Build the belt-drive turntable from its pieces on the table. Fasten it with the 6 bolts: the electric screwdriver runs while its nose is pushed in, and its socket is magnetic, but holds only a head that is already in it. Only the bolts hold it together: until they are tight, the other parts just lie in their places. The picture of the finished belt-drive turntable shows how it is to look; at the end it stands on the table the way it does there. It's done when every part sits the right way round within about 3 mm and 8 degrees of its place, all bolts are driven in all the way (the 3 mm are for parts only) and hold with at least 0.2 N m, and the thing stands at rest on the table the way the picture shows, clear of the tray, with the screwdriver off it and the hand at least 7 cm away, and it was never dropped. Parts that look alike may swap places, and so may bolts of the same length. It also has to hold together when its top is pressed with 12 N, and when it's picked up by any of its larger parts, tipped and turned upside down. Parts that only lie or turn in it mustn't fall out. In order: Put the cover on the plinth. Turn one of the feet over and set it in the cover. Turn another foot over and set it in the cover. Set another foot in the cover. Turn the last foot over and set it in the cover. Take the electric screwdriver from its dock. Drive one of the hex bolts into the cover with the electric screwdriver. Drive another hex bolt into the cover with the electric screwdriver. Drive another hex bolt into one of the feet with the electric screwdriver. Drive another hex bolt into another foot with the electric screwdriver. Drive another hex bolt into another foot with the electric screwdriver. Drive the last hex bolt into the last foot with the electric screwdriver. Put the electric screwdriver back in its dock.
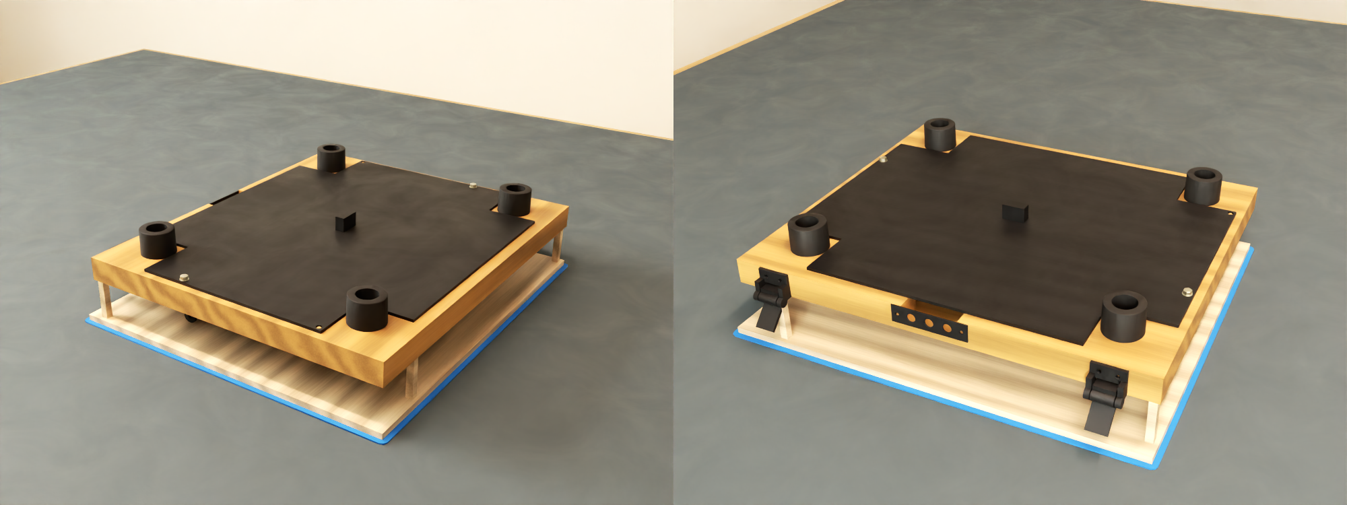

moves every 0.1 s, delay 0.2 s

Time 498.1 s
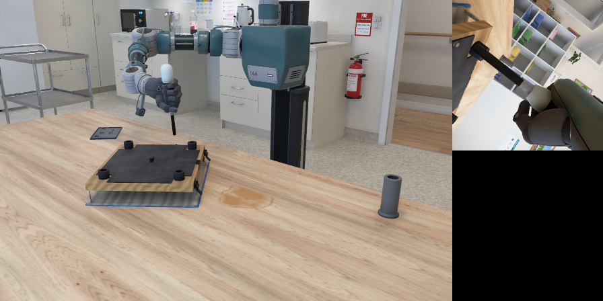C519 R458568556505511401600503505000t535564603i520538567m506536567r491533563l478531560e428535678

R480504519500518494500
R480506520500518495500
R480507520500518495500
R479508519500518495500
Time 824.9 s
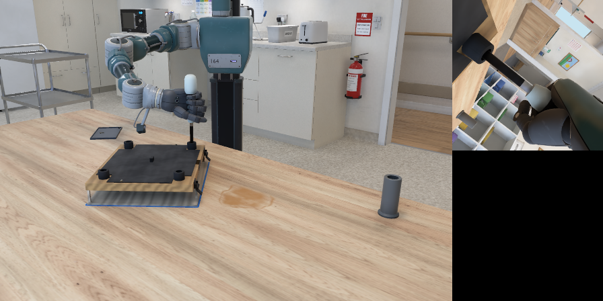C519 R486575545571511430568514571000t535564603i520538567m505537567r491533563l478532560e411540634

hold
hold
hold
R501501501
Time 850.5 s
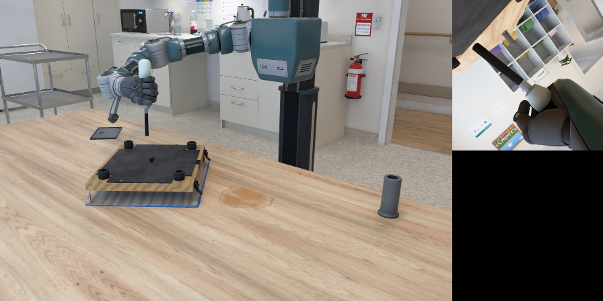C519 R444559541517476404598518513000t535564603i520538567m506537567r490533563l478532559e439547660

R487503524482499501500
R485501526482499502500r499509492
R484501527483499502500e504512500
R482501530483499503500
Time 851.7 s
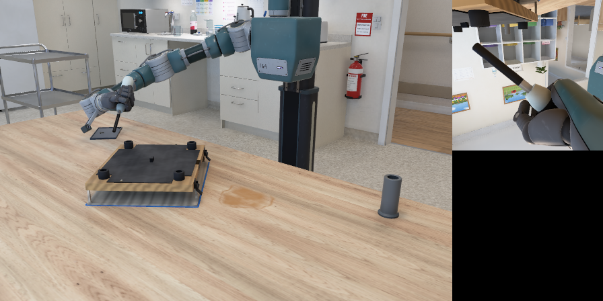C519 R419566584523437426592538496000t535564603i520538567m505537567r491533563l478532559e441557678

R487511527517509504500
R489509524517509503500m500508493
R490508522517509503500
R491507521517509503500r499509492
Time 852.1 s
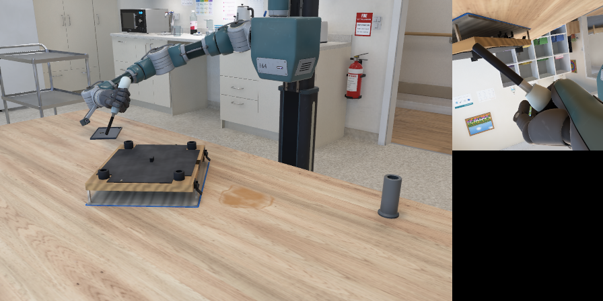C519 R412573597515456411589545493000t535564603i520538567m505537567r491533563l478532559e441550694

R492506520516510503500
R493506519516510502500
R494507517517509502500m500508494
R493505515517509502500
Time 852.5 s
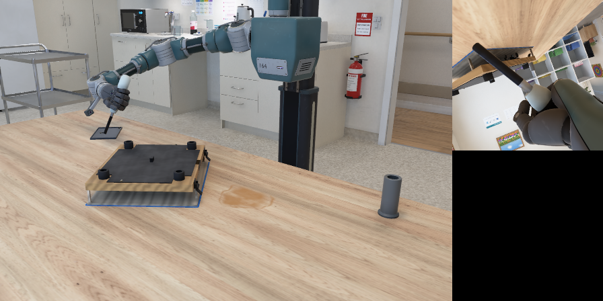C519 R407577605503478402586550492000t535564603i520538567m505537567r491533563l478532559e444544706

R493504514516510502500
R494504514516510501500
R495505514517510501500
R495507513517510501500r498509493
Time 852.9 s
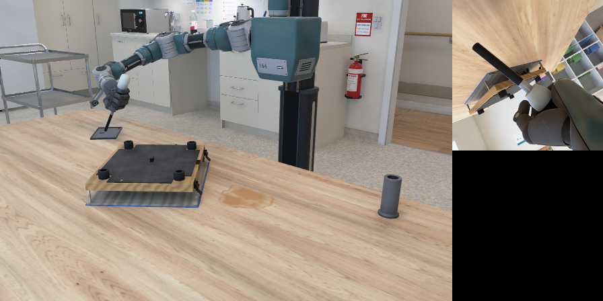C519 R403581613487504401584553491000t535564603i520538567m505537567r491533563l478532559e447538714

R494508513516510502500
R494508512516510502500
R495508511516511501500
R496508511516511501500
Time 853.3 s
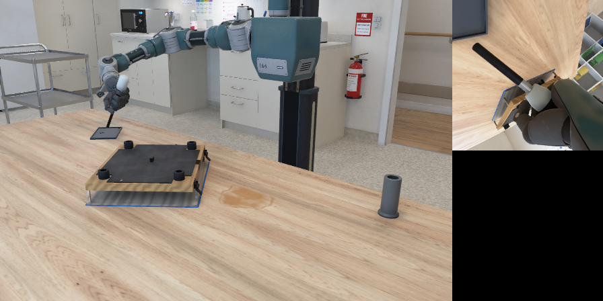C519 R399585618474524406582557492000t535564603i520538567m505537567r490533563l478532559e449534719

R496509511516511501500
R496511511516511501500
R496513511515511501500r499509492
R496516510515511500500
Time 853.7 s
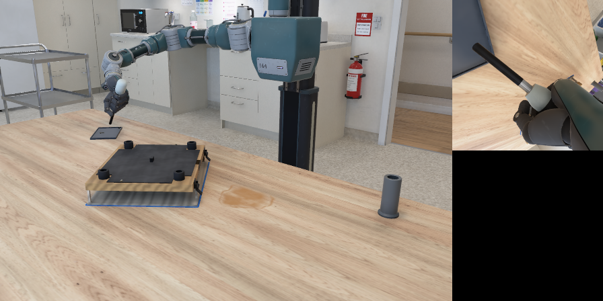C519 R397590623460543419580559492000t535564603i520538567m505537567r490533563l478532559e450533720

R495520509515511500500
R495521508515512501500r500509493
R495521509515512501500e493499488
R496518509514510501500
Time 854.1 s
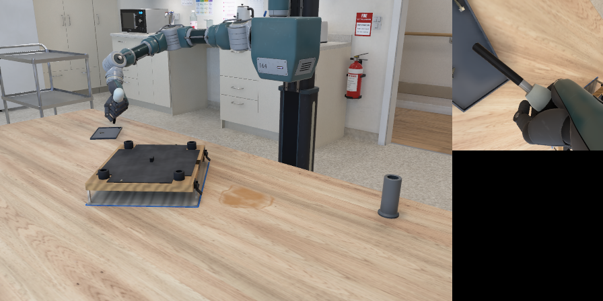C519 R393601628446560441578562492000t535564603i520538567m505537567r491533563l478532559e448533718

R497517508512509501500
R498513506509507501500
R500509504507505500500
R501503503504503500500
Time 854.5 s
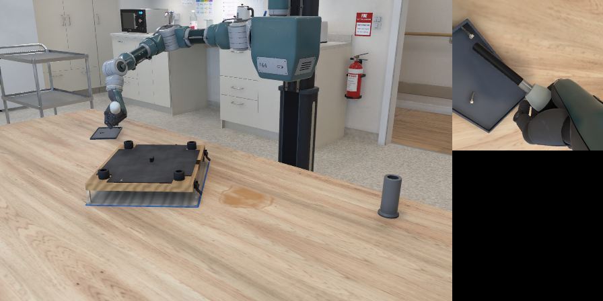C519 R391608632439567458576564492000t535564603i520538567m505537567r491533563l478532559e446533713

hold
hold
R501498500500500499500r499509492
hold
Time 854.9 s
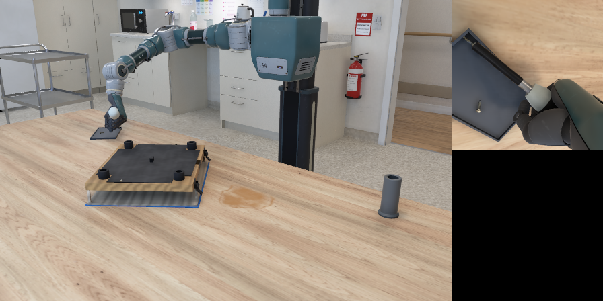C519 R390610633437569463576565492000t535564603i520538567m505537567r491533563l478532559e445533712

hold
hold
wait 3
R502498500
hold
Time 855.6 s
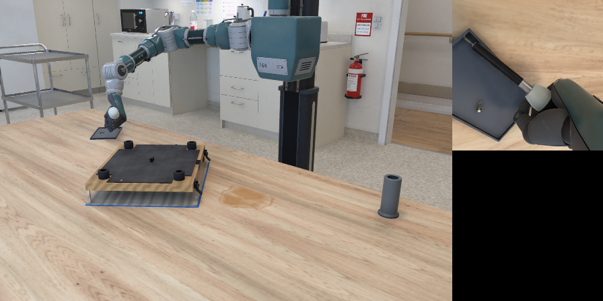C519 R390610633438569463576564492000t535564603i520538567m505537567r490533563l478532559e445533712

Rr498509493
hold
hold
hold
hold
Rr499509492
hold
hold
hold
hold
Rr500509492
hold
hold
hold
hold
hold
hold
Rr499509493
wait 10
Rr498509492
hold
hold
hold
hold
hold
Rr499509492
hold
hold
hold
Rr500509493
hold
hold
hold
hold
hold
Rl501508489
hold
Rr499509492
hold
Rl500508489
hold
hold
hold
hold
hold
Rr498509493
hold
hold
hold
hold
Rr499509492
hold
hold
hold
R502499500
R502502498499499499500r500509492
R502505497
R502506498
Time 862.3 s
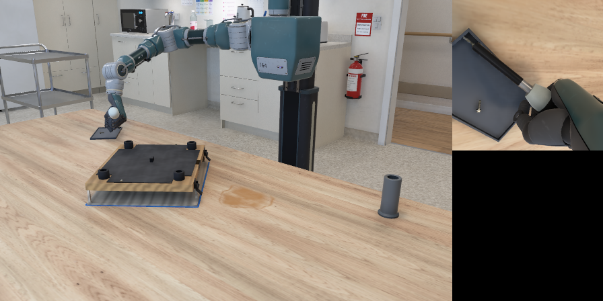C519 R390611633438569463576564492000t535564603i520538567m505537567r491533563l478532559e445534712

R503505500500499500500
R503502502
R501501503500501499500i500508490
R496501504499505499500r499509493
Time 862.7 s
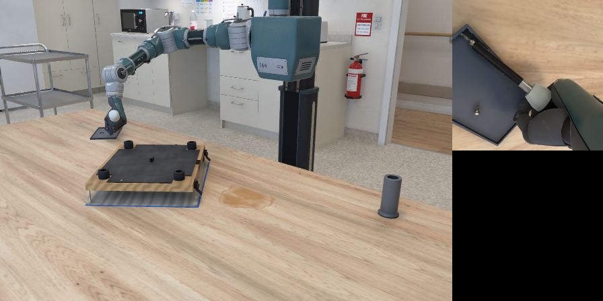C519 R391613632439569462576564493000t535564603i520538567m505537567r491533563l478532559e445534711

R493501503499508500500
R491501504499509500500
R491500504498509500500
R490500504498509500500
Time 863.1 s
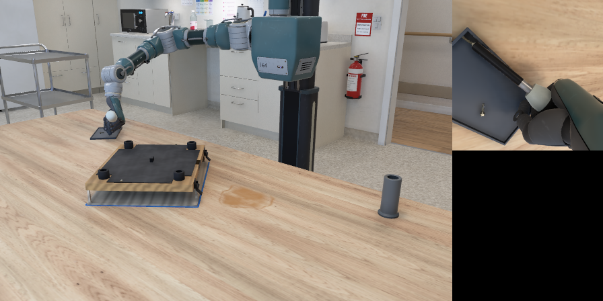C519 R388613634436570469576564487000t535564603i520538567m505537567r491533563l478532559e444534710

R490500504498509500500i501508490
R490500504498509501500
R490500504498509501500
R491500504498509501500l500508489
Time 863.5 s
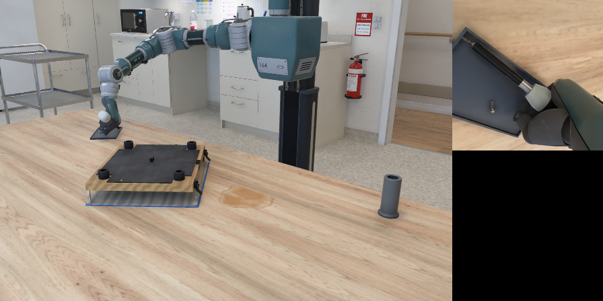C519 R383613635432570478573564476000t535564603i520538567m505537567r491533563l478532559e444535708

R491499505498509501500
R491499506498509501500
R491499507498509501500
R491499507498509501500
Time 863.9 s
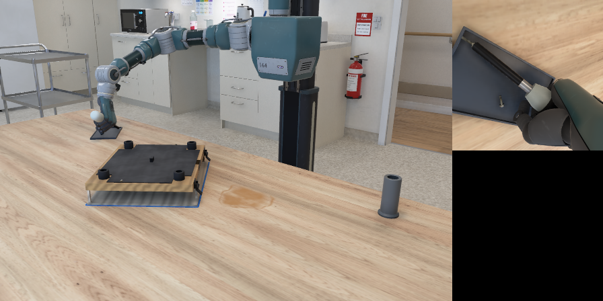C519 R378613638429570489568564464000t535564603i520538567m505537567r491533563l478532559e443535707

R491498507499509501500
R492499507499509501500
R492499507499509501500
R493498507499508500500r498509492
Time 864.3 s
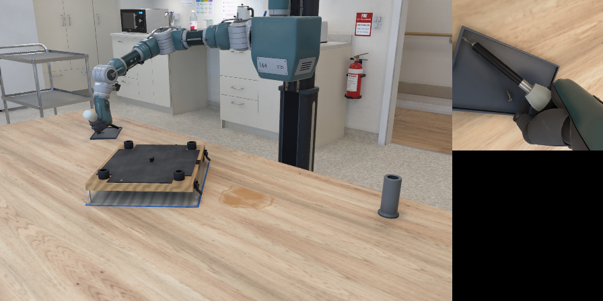C519 R374613640428570498563564456000t535564603i520538567m505537567r491533563l478532559e443535706

R493498508499508500500
R493498508499509501500
R494499508499509501500
R494499508499509501500r499509493
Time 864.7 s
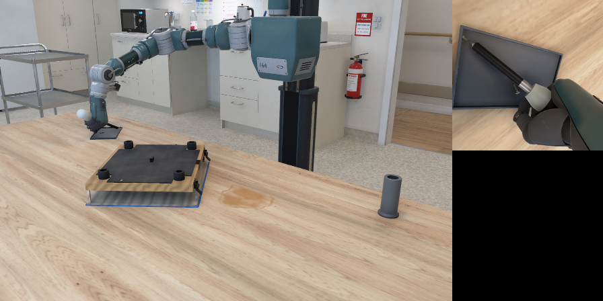C519 R371613644429570508556564447000t535564603i520538567m505537567r490533563l478532559e442535705

R494499507499509501500i501508491
R494499507499509501500
R494500509500510500500
R495501509500510500500
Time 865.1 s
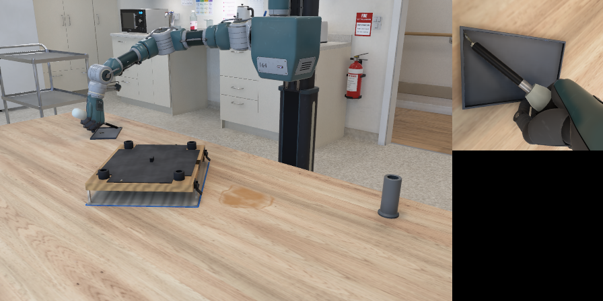C519 R367613648431570519547564439000t535564602i520538567m505537567r490533563l478532559e442535705

R496502508501510499500r500509492
R497503508502509498500
R497503508502509498500
R497501510501509500500
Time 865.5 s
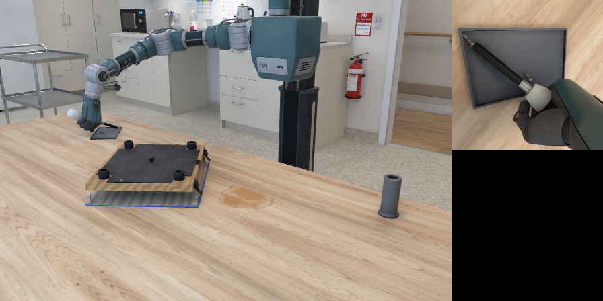C519 R365614652436571530541564435000t535564603i520538567m505537567r491533563l478532559e441536702

R498500509500508501500e499498499
R499499506499505501500
Rr499509493
hold
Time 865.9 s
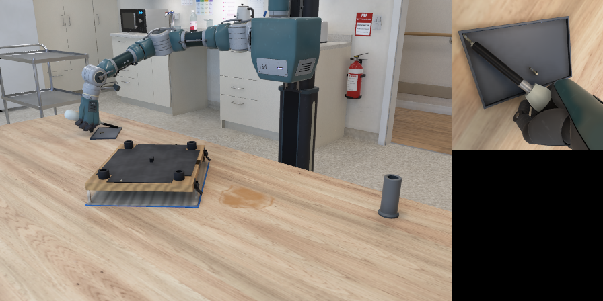C519 R364615655441572538535564432000t535564602i520538567m505537567r491533563l478532559e440535700

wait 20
Rr498509492
hold
Rl501508489
Ri500509491
hold
hold
Rr499509492
hold
hold
Rr500509493
Rl500508489
Ri501508491
hold
hold
hold
hold
hold
hold
hold
Rr499509492
hold
hold
hold
hold
Rm501508494
hold
hold
Ri501508491m500508494
hold
hold
Rm499508494
hold
hold
hold
hold
Rr498509493
hold
hold
hold
Rr499509492
hold
hold
hold
hold
Rr500509492
hold
Rm500508493
hold
hold
Rr499509493
R501498500499501502500
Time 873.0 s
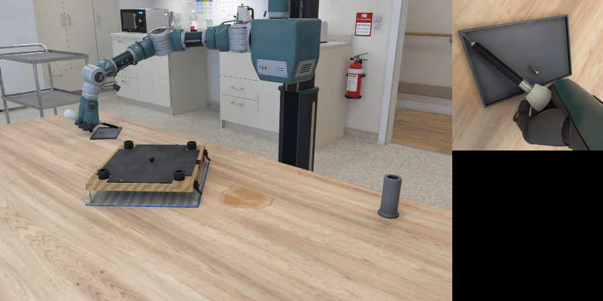C519 R364615655441572537535564432000t535564602i520538567m505537567r491533563l478532559e440535700

R499498501500502502500
R498498503500504501500m500508494
R499498505499505501500
R500498506499506501500
R499498507500507502500
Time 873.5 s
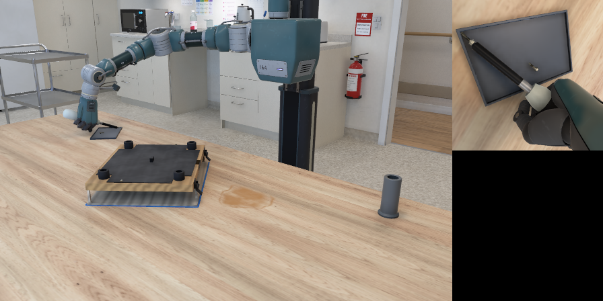C519 R363615657443571541531565431000t535564602i520538567m506537567r491533563l478532559e440535700

R499499507500507501500
R499498507499506501500
R500498506499505501500
R502498504500504501500
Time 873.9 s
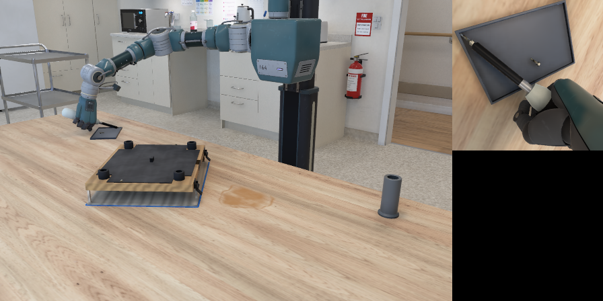C519 R362614660447571546524565428000t535564602i520538567m506537567r491533563l478532559e440535700

R503498503500502501500
R503499503
R503499503499501501500
R503499503499502501500
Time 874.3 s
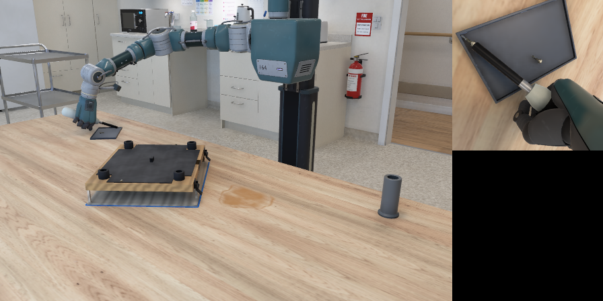C519 R363614662448570548521565427000t535564602i520538567m506537567r491533563l478532559e441535701

R502498503503503501500
R502498503509504502500
R502498503513505504500
R503498503514506504500
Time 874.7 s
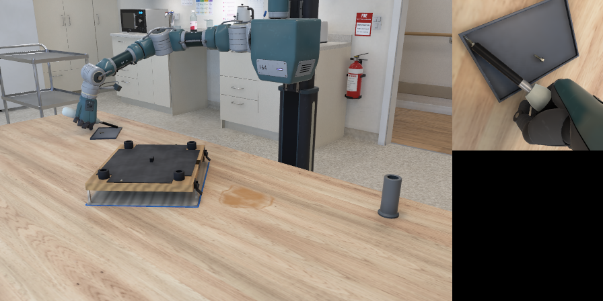C519 R363614663450567555518570430000t535564602i520538567m506537567r491533563l478532559e440535700

R503499504515507504500
R503499503516506504500
R503499503516505504500
R503499502516505504500l500508488
